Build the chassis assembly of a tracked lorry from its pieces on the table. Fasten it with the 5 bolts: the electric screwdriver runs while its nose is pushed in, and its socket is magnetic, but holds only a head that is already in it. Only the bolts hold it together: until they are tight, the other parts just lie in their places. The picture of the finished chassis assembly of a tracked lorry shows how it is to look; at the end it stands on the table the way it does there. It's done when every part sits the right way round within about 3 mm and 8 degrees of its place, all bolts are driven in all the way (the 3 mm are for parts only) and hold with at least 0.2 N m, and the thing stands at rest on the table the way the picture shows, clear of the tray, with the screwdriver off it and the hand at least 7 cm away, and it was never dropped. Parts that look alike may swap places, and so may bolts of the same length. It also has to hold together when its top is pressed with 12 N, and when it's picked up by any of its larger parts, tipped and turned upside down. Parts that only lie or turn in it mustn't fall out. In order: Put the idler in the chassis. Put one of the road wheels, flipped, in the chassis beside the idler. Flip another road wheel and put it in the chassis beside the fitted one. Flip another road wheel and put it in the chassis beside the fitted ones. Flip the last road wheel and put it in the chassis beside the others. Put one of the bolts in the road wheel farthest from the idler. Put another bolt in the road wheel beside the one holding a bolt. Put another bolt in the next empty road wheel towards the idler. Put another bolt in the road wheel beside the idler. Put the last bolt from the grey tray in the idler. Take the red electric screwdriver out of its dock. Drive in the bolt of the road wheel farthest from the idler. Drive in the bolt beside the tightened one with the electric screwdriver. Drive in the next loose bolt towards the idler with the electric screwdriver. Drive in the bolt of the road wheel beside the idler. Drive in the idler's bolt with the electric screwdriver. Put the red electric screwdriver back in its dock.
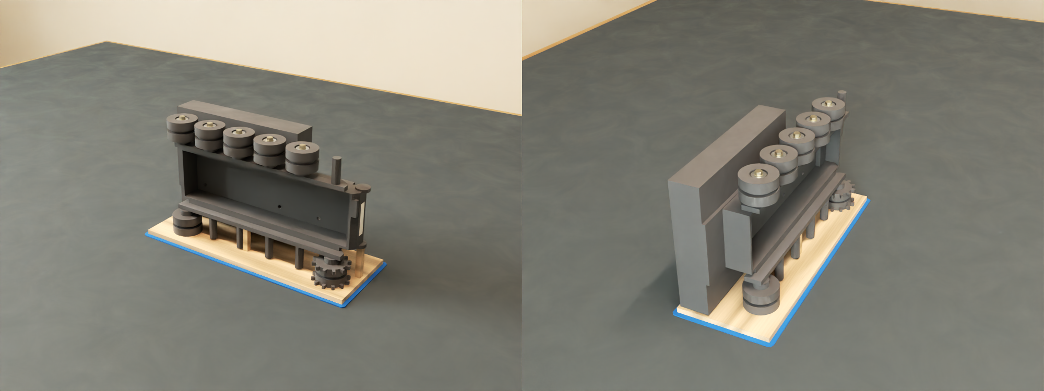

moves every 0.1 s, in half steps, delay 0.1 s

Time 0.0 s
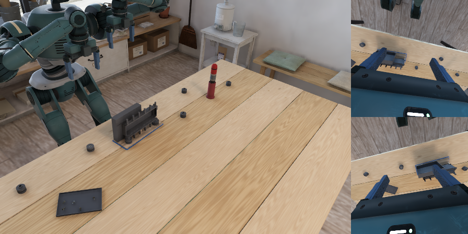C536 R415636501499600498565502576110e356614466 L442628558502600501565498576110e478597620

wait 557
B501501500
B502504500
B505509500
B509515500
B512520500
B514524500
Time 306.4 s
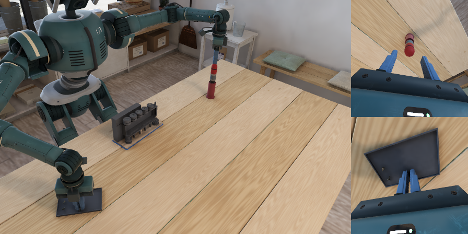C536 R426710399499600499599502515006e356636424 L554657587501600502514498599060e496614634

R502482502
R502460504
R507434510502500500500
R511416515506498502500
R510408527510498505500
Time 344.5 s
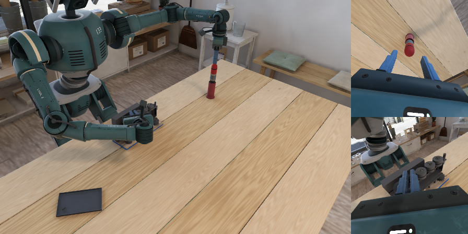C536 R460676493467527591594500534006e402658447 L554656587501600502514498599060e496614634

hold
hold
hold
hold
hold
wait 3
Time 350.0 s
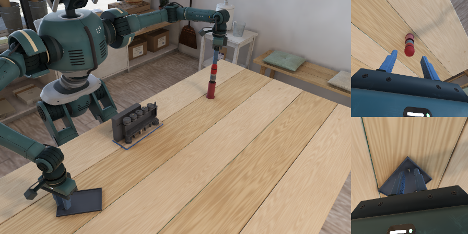C536 R412707400501600500408501538024e346627423 L554656587501600502514498599060e496613634

R500504500
hold
hold
hold
hold
R500500500
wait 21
R500502500500502500488
R500506500498506500500
R502510500498508500500
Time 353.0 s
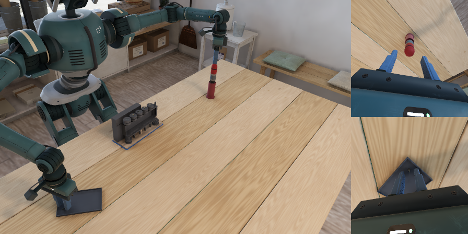C536 R412708400501600500408501539018e346627423 L554657587501600502514498599060e496613634

R500512500
R500510500
R500506500
R500504500
hold
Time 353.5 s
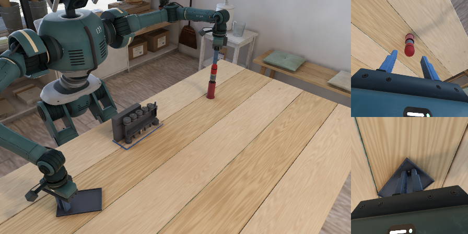C536 R412710400501600499409501542012e347628423 L554656587501600502514498599060e496613634

R498504498
hold
R500500500
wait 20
R500500498
R500502498500500500488
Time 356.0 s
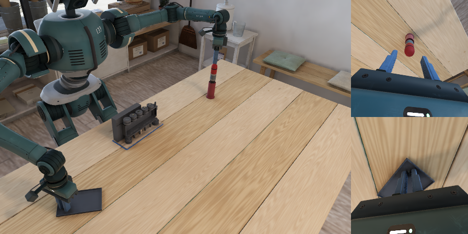C536 R412710400501600499409501542012e347628423 L554657587501600502514498599060e496613634

hold
hold
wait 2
R502502502
R504500508
R507502512
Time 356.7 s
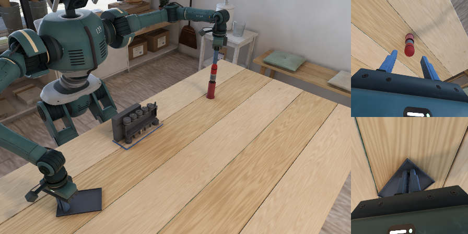C536 R413710401501600499409501542006e347628423 L554657587501600502514498599060e496613634

R509502509
R506504508
R504504506500500500514
R500504504502500500506
hold
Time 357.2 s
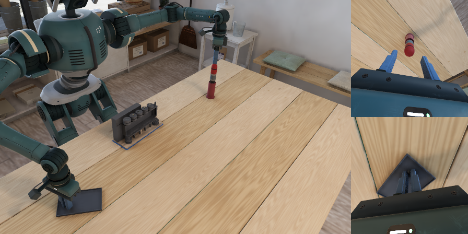C536 R414710402502600499409502542016e348628423 L554657587501600502514498599060e496613634

R496502496500500500500
R493502488
R489502483
R489502479
R493502484
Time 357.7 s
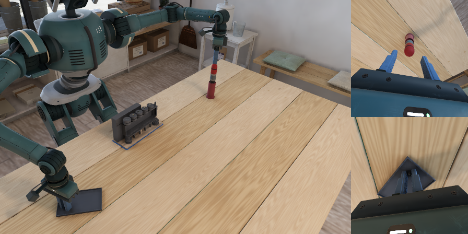C536 R413710400502600500409502542012e347629423 L554657587501600502514498599060e496613634

hold
R498502496
hold
hold
hold
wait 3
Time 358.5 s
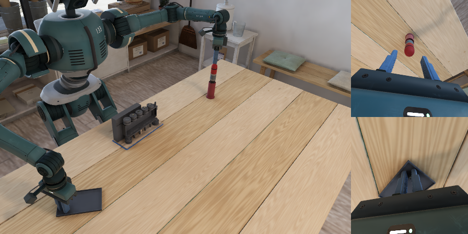C536 R412710399502600500409502542012e347629423 L554657587501600502514498599060e496613634

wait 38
R502504500500500500488
hold
hold
hold
R502492500
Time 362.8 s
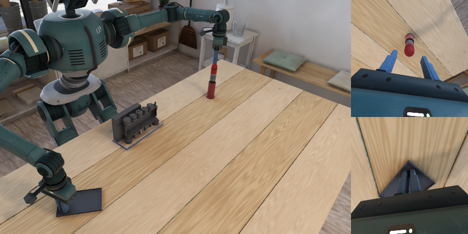C536 R412710399502600500409502542006e347629423 L554657587501600502514498599060e496613634

R502474500
R504446508504490500500
R510422525510472501500
R519422543516450503500
R528444558522432503500
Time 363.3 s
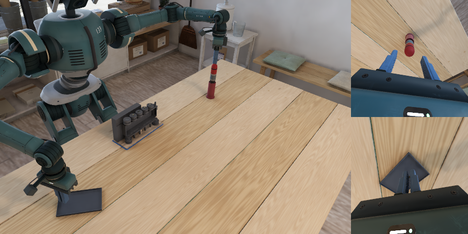C536 R414698402501600504404500529006e346626423 L554656587501600502514498599060e496613634

R532464566528420500500
R528476568532418496500
R528480566534418492500e538498496
R528482566535418488500
R530478566535420484500
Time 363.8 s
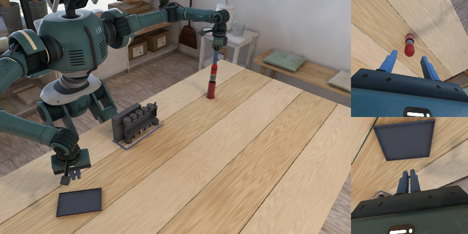C536 R421689420491595531413507452006e356624422 L554657587501600502514498599060e496614634

R532476566537422480500
R534476566537424476500
R534474566538426472500
R530474568540428467500
R530472566542430465500
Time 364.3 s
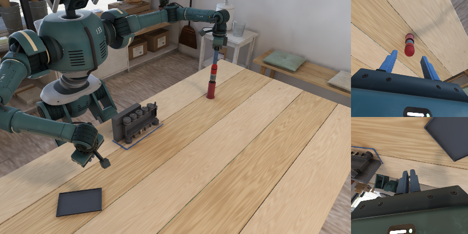C536 R429682437483583552467545417006e367628422 L554656587501600502514498599060e496614634

R530472566542432461500
R530472568544434459500
R530474568545438455500
R532474568545440453500
R532474566547444449500
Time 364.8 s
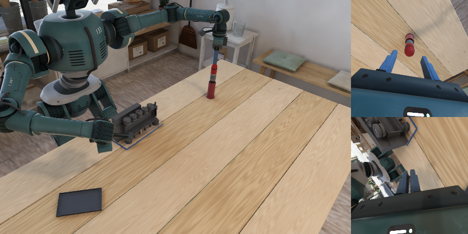C536 R438676454475567570535574442006e377634425 L554656587501600502514498599060e496614634

R532474564547446447500e541526518
R532476564549450445500
R532476566549454443500
R530476564550458439500
R530474562550462437500
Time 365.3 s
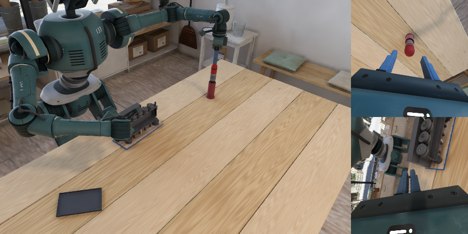C536 R447669471469547583584554500006e388643431 L554657587501600502514498599060e496614634

R530478564550466437500
R534484564550470437500
R527504552541478447500
R516530531526488468500
R507538512511494485500
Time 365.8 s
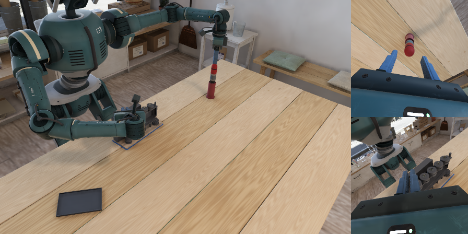C536 R454668485467529590594505533006e395652438 L554657587501600502514498599060e496614634

R504526502
R502514500
R500510500
R498508500
R498506500
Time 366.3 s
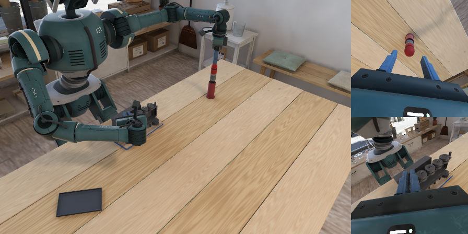C536 R455673486467528590594501534006e397655441 L554656587501600502514498599060e496614634

R500504500
hold
R500502500
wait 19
R500502502
R502504504
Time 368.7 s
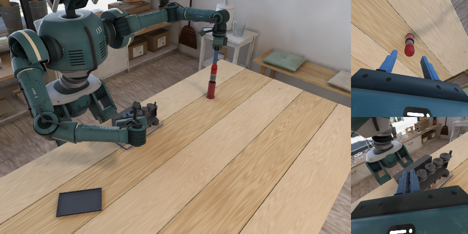C536 R455674486467528590594501534006e397655441 L554657587501600502514498599060e496614634

R502506502
R500506500
R500504500
R500504500
hold
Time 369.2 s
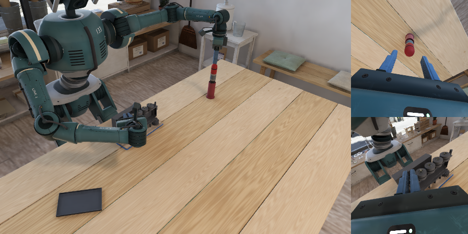C536 R455675486467528590594501534006e397656442 L554656587501600502514498599060e496614634

R500504502
hold
R500502500
R498502500
R498504498
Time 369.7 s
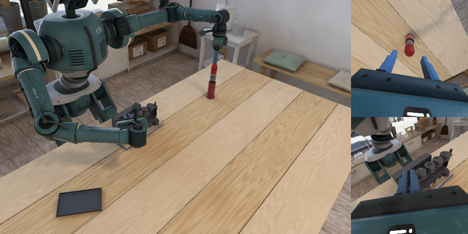C536 R455676487467528590594501534006e397656442 L554657587501600502514498599060e496614634

R500504498
hold
R502504500
R502506500
R500506500
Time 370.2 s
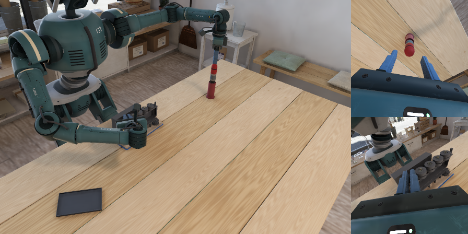C536 R455677486466527590594501535006e397656442 L554656587501600502514498599060e496614634

hold
hold
hold
hold
hold
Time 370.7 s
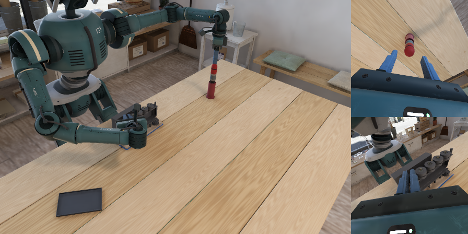C536 R455677486467527590594501535006e397656442 L554656587501600502514498599060e496614634

Re499522516
hold
hold
hold
hold
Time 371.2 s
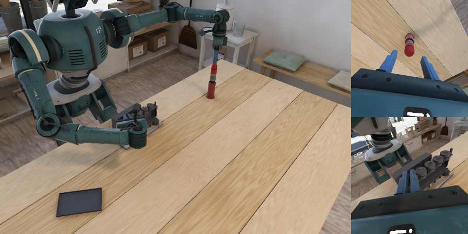C536 R455677486467527590594501535006e397659444 L554656587501600502514498599060e496613634

hold
hold
hold
hold
hold
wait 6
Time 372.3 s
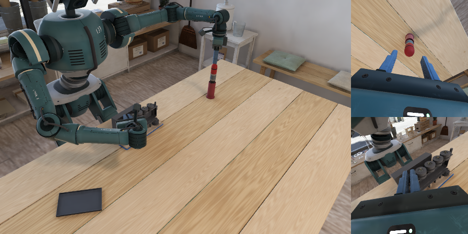C536 R455677486467527590594501535006e397659444 L554656587501600502514498599060e496613634

hold
hold
hold
hold
hold
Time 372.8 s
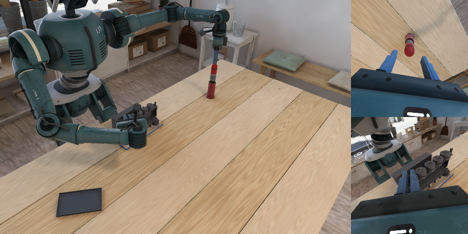C536 R455677486467527590594501535006e397659444 L554656587501600502514498599060e496613634

hold
hold
hold
hold
hold
hold
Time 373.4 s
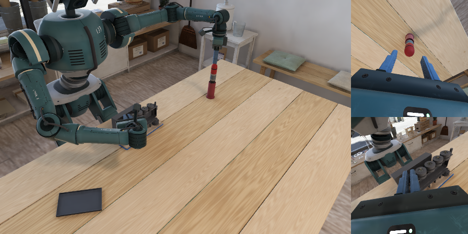C536 R455677486467527590594501535006e397659444 L554656587501600502514498599060e496613634

hold
hold
hold
hold
hold
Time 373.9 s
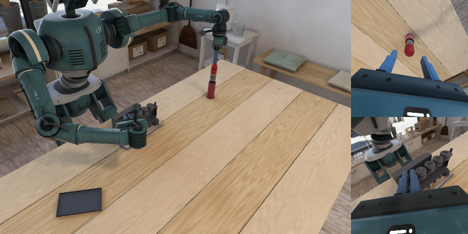C536 R455677486467527590594501535006e397659444 L554656587501600502514498599060e496613634

hold
hold
hold
hold
hold
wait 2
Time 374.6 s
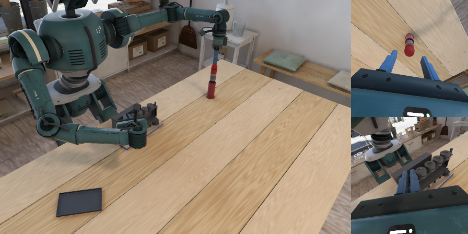C536 R455677486467527590594501535006e397659444 L554656587501600502514498599060e496613634

hold
hold
hold
hold
hold
hold
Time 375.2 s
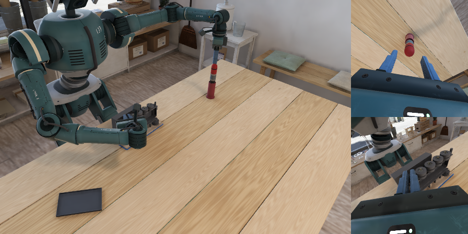C536 R455677486467527590594501535006e397659444 L554656587501600502514498599060e496613634

hold
hold
hold
hold
hold
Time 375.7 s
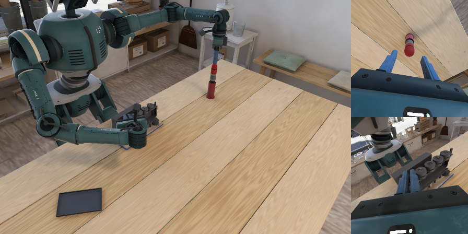C536 R455677486467527590594501535006e397659444 L554656587501600502514498599060e496613634

hold
hold
hold
hold
hold
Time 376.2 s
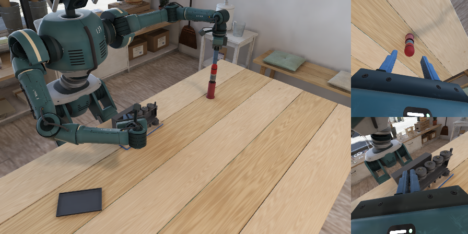C536 R455677486467527590594501535006e397659444 L554656587501600502514498599060e496613634

hold
hold
hold
hold
hold
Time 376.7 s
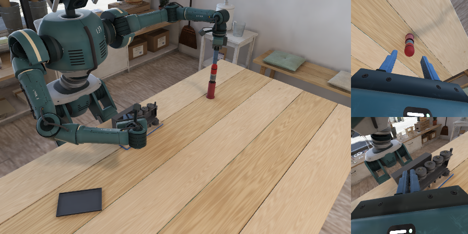C536 R455677486467527590594501535006e397659444 L554656587501600502514498599060e496613634

hold
hold
hold
hold
hold
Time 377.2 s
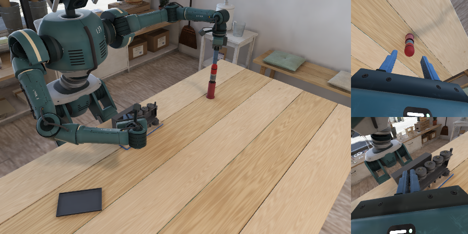C536 R455677486467527590594501535006e397659444 L554656587501600502514498599060e496613634

hold
hold
hold
hold
hold
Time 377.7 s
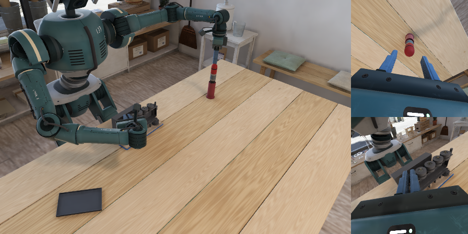C536 R455677486467527590594501535006e397659444 L554656587501600502514498599060e496613634

hold
hold
hold
hold
hold
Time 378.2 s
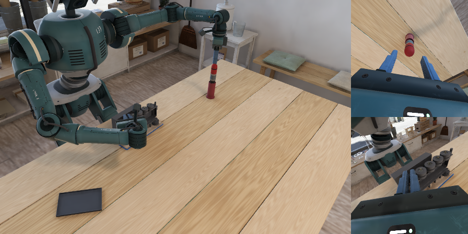C536 R455677486467527590594501535006e397659444 L554656587501600502514498599060e496613634

hold
hold
hold
hold
hold
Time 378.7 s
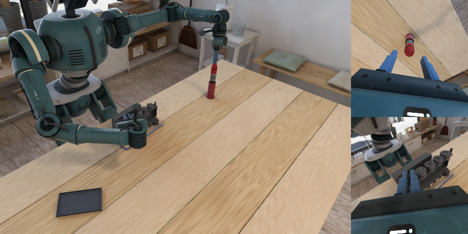C536 R455677486467527590594501535006e397659444 L554656587501600502514498599060e496613634

hold
hold
hold
hold
hold
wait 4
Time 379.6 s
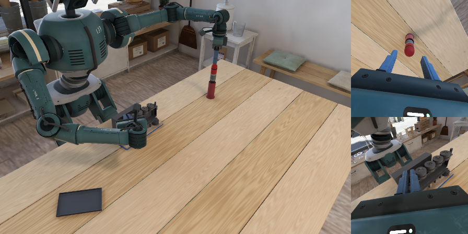C536 R455677486467527590594501535006e397659444 L554656587501600502514498599060e496613634

hold
hold
hold
hold
hold
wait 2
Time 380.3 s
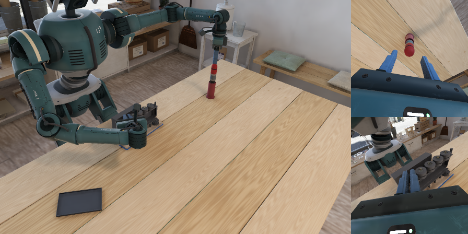C536 R455677486467527590594501535006e397659444 L554656587501600502514498599060e496613634

hold
hold
hold
hold
hold
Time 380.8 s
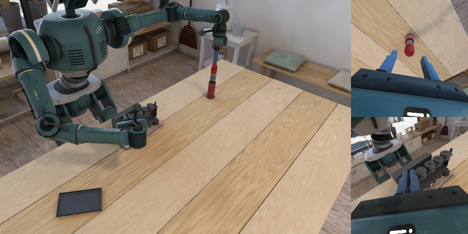C536 R455677486467527590594501535006e397659444 L554656587501600502514498599060e496613634

hold
hold
hold
hold
hold
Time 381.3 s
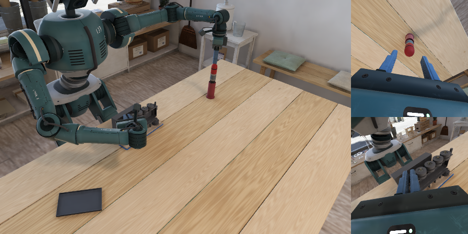C536 R455677486467527590594501535006e397659444 L554656587501600502514498599060e496613634

hold
hold
hold
hold
hold
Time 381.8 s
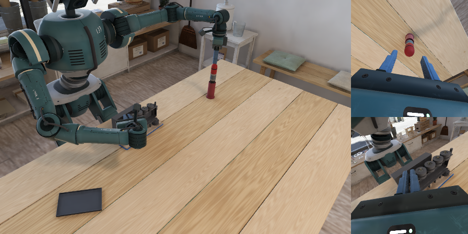C536 R455677486467527590594501535006e397659444 L554656587501600502514498599060e496613634

hold
hold
hold
hold
hold
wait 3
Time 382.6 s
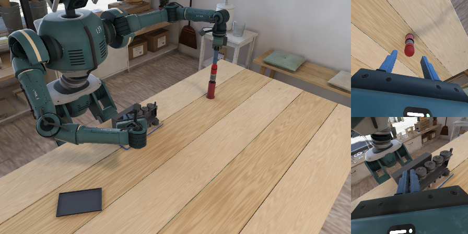C536 R455677486467527590594501535006e397659444 L554656587501600502514498599060e496613634

hold
hold
hold
hold
hold
